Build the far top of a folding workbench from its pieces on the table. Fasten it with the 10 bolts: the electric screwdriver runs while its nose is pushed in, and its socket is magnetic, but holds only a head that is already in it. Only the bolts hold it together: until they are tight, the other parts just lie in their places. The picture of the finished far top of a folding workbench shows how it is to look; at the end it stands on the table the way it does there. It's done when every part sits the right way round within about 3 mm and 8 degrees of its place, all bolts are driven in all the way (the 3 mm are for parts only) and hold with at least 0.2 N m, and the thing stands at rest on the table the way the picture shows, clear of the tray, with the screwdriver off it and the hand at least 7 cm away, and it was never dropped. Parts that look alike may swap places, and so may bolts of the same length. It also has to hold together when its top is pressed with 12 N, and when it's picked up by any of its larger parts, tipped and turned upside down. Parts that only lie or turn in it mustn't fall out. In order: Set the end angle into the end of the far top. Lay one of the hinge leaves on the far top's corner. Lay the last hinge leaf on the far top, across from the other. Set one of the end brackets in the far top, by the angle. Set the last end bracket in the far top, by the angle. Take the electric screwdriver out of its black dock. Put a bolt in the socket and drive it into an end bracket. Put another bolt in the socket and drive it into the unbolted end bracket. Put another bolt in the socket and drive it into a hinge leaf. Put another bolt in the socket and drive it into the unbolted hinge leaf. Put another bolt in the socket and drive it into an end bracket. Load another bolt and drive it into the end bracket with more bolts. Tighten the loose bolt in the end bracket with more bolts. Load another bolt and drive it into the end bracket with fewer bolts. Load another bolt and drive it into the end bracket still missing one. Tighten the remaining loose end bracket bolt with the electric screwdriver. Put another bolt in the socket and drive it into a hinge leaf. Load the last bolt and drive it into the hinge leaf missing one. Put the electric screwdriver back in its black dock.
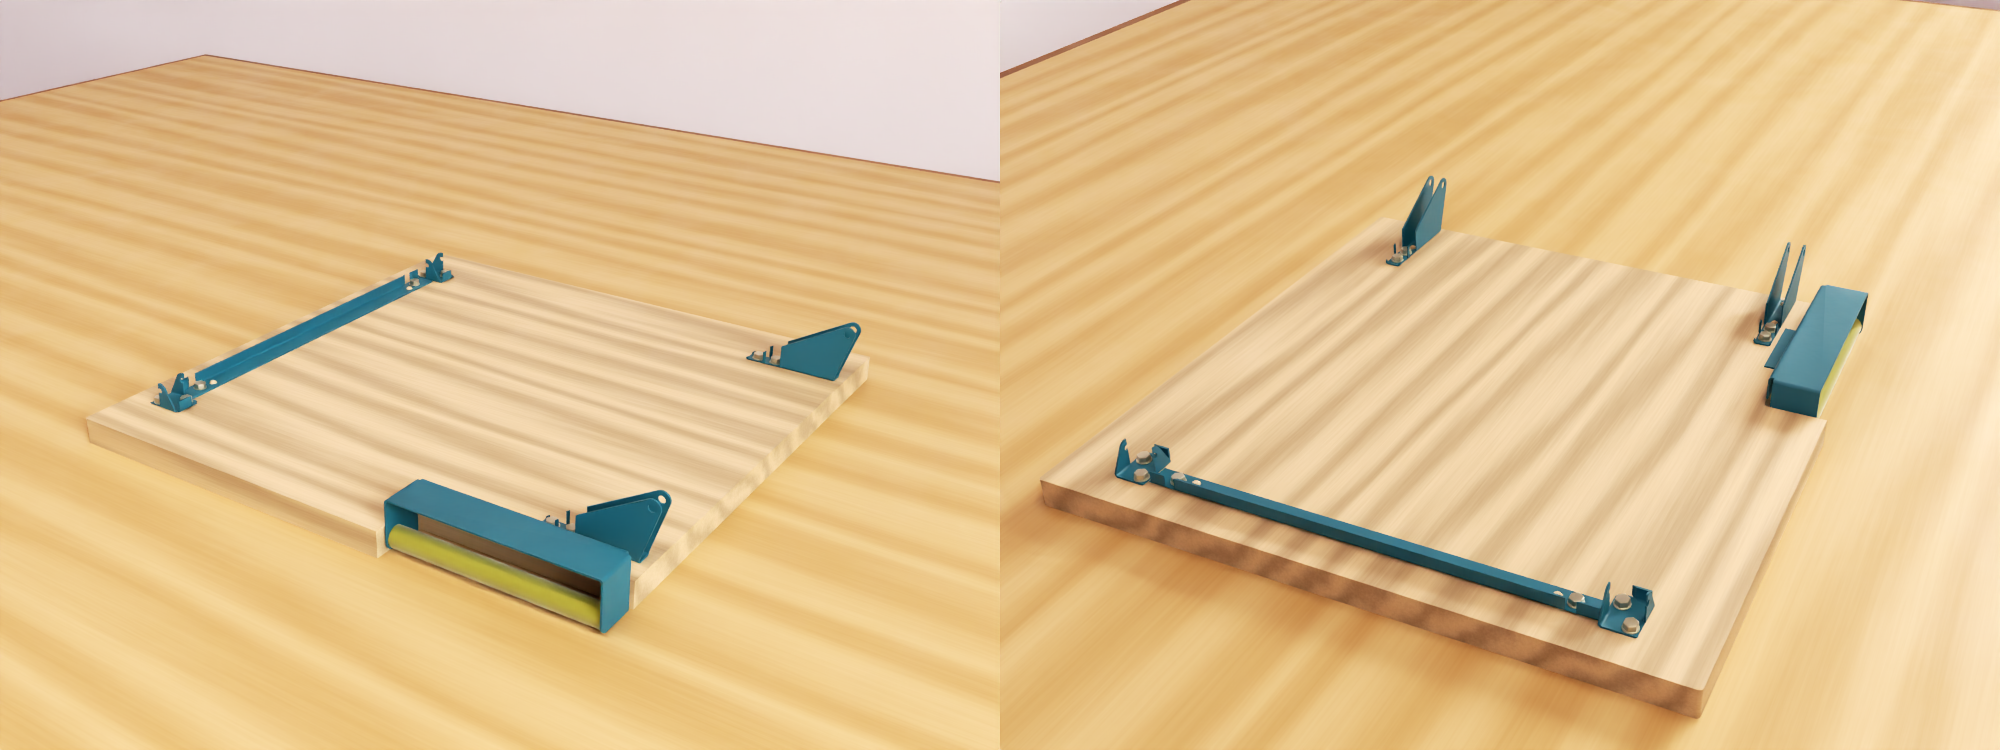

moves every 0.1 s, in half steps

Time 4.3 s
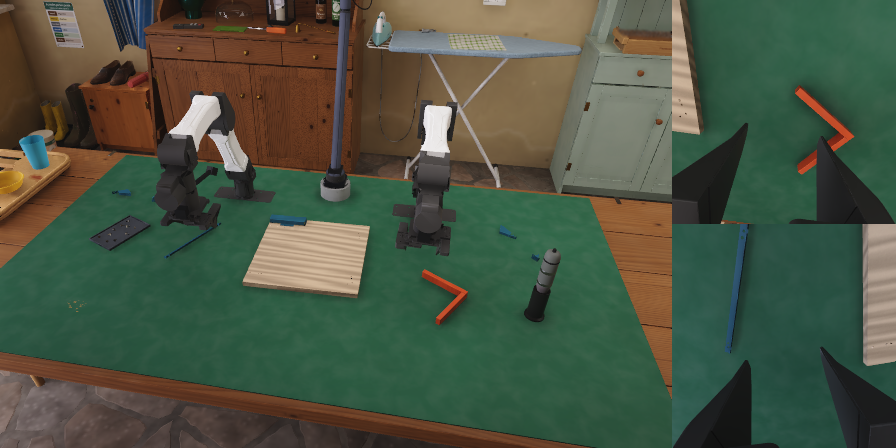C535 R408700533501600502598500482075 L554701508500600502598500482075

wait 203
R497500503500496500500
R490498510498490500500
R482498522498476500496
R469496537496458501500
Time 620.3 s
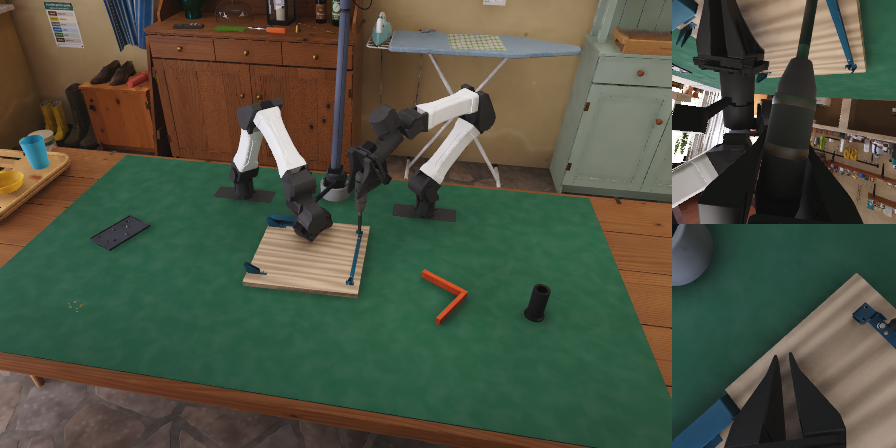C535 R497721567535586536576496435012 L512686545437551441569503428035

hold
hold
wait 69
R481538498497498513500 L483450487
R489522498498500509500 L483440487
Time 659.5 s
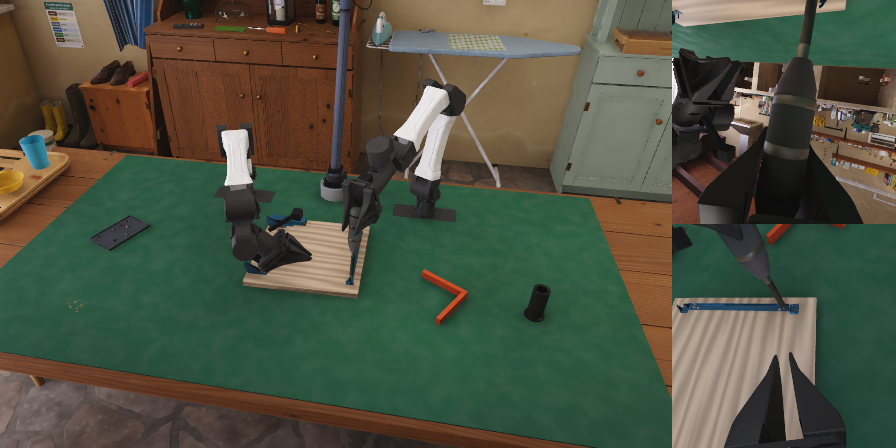C535 R484703506572569504509496400012 L508688504449533421584498445035

L490462484486498509500
L495468487488498509500
L498472492490498508500
L500478498491500506500
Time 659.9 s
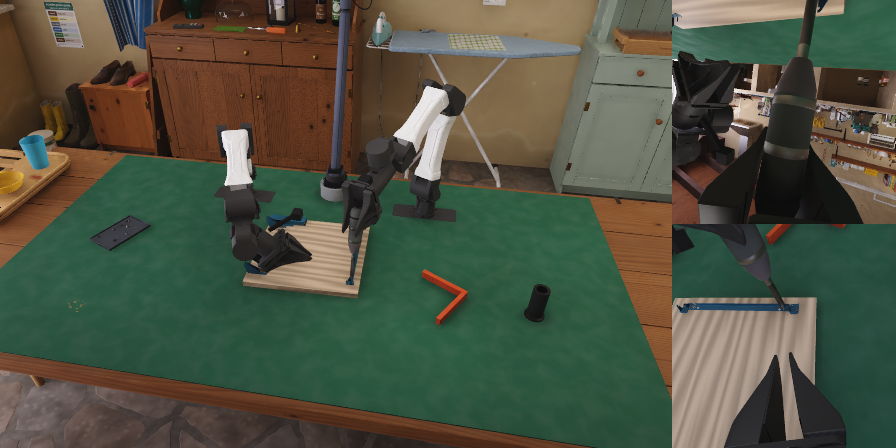C535 R484703506572569504509496400012 L507689505449534421584498445035

L504484499495498503500
L502486502
L507492503498498502500
R502506498 L507496505
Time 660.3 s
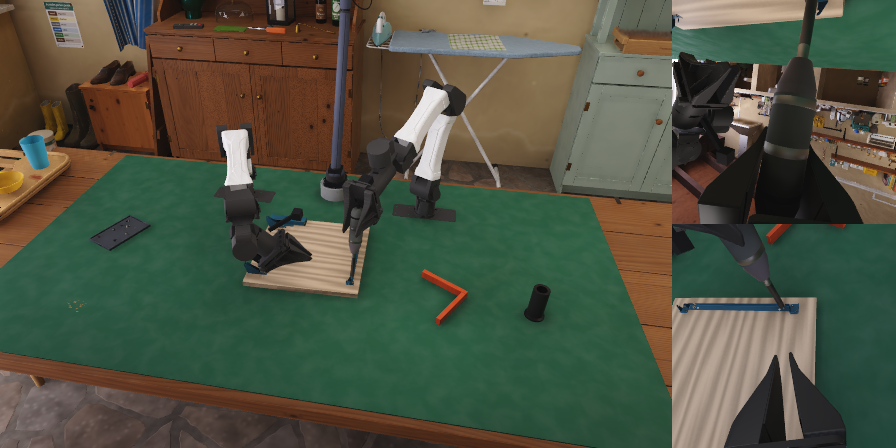C535 R484703506572569504509496400012 L508689505449534421584498446035

L503498505500500500500
hold
L502498500498500500500
R502504500 L499496494
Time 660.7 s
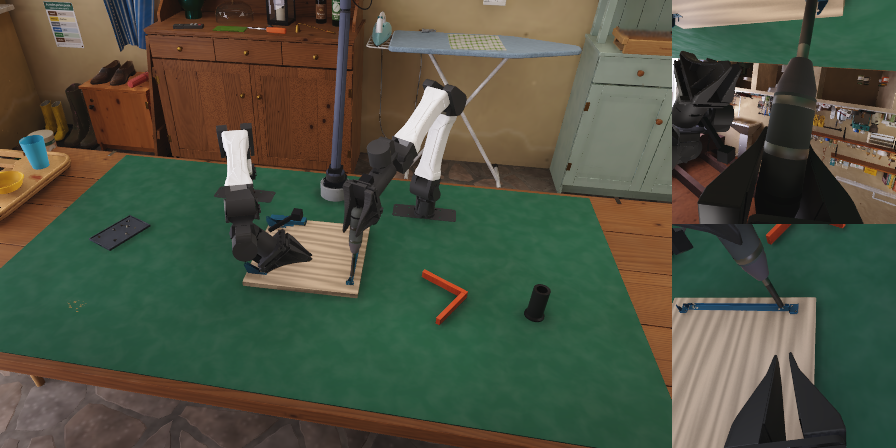C535 R484703505572569504509496400012 L508689505449533421584498445035

L494486491495500503500
L494480489493498506500
L495476489
hold
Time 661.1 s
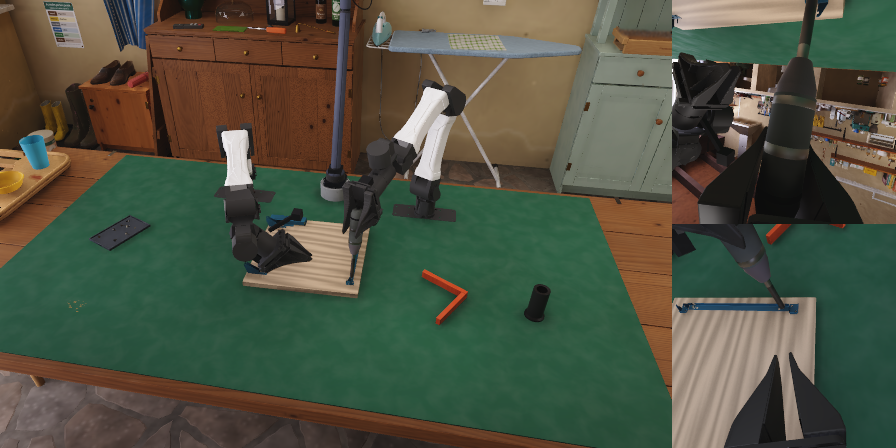C535 R484703505572569504509496400012 L508690505449533421584498446035

hold
hold
hold
hold
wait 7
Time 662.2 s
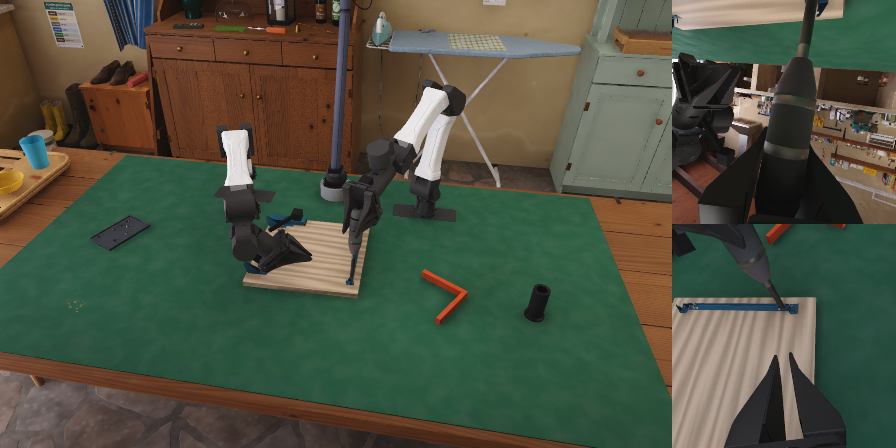C535 R484703505572569504509496400012 L508690505449533421584498446035

hold
hold
hold
hold
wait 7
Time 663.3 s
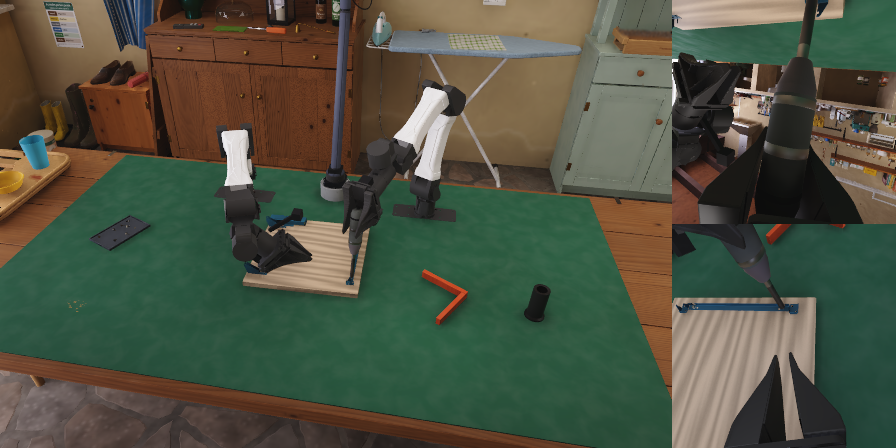C535 R484703505572569504509496400012 L508690505449533421584498446035

R506506511499496506500 L492480483502500502500
R512508526495490513500 L488488474512502497500
R523516550491478524500 L484490467520502496500
R530522573486466538500 L484492463521500495500
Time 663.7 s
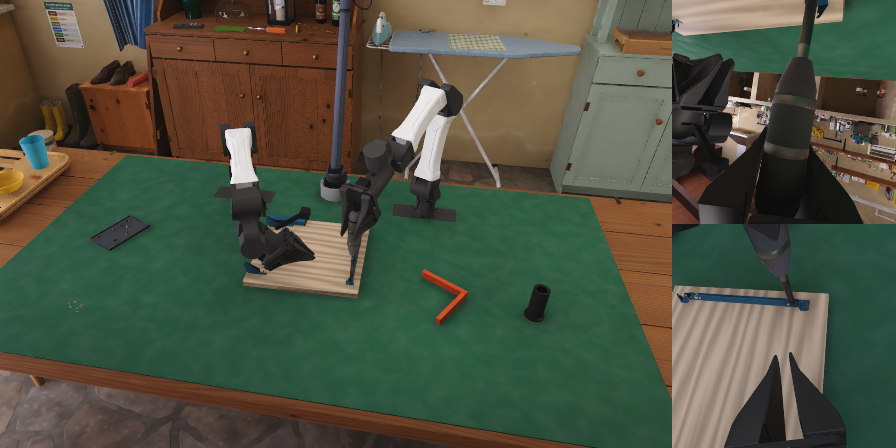C535 R487705511565576507517495402012 L507690502450543425583500445035

R534528589482456547500 L484492467518500496500
R528532600479450552500 L488492472514500497500
R516534593480450549500 L495506489512500497500
R505538581483454545500 L506526507515500493500
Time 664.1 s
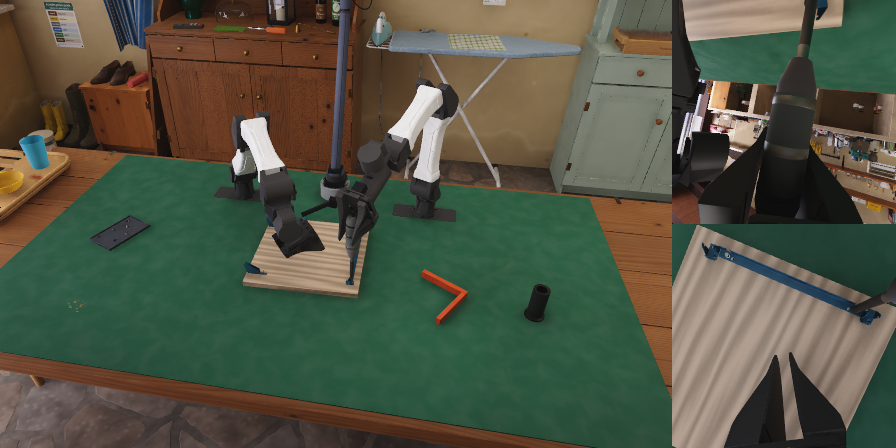C535 R492711527537592512546493411012 L505691499451551429583502445035

R500544555489466533500 L518556525522500487500
R497550533494480520500 L531590540532500479500
R500542518 L541614557541500473500
R500532508499496504500 L548632569550500467500
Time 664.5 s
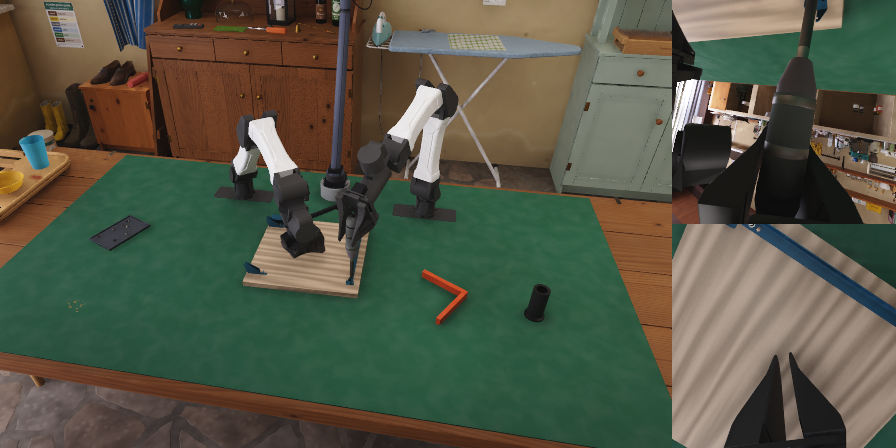C535 R492719532525596513556497417012 L506691499452552429583502445035

R500522502 L551640575552500464500
R500518500 L553644574552498464500
R497524503500498502500 L555640574552498466500
R493530506501498506500
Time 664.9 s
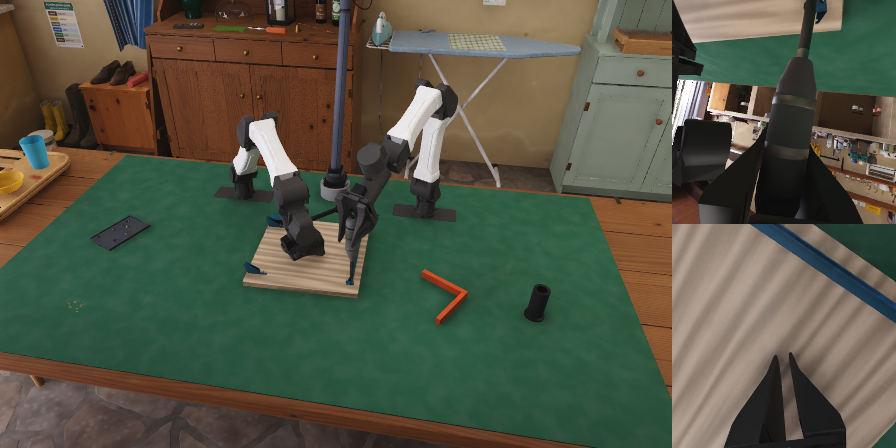C535 R491722532524596512557496418012 L506692498452553430584502445035

R490536508504498509500
R481542508505498513500 L554642576
R482546510505498515500
R479550509
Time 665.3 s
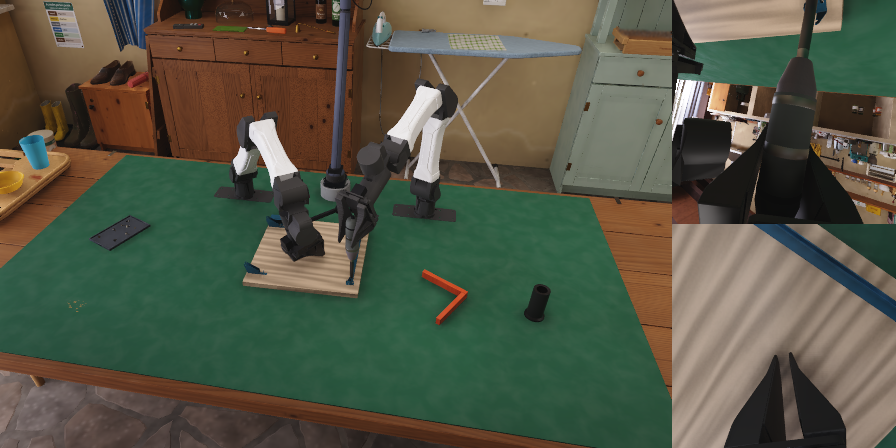C535 R491722532524596512557496418012 L506692498452553430583502445035

R477550507 L554642578
R478550511505498515500
R480550513
R477550509
